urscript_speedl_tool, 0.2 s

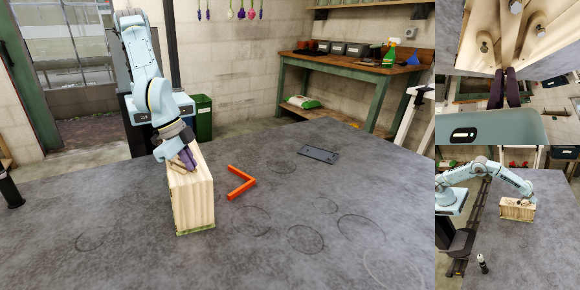R -75 329 506, 41 90 -15, 39 -2 92, 6. Base. Camera 521, -1 48 88, 100 2 0

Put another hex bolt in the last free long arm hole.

speedl(in_tool([-0.005, 0.005, 0.002, 0.27, -0.04, 0.62]), a=5)
rq_move(255)
set_base([0.000, 0.000, 0.00])
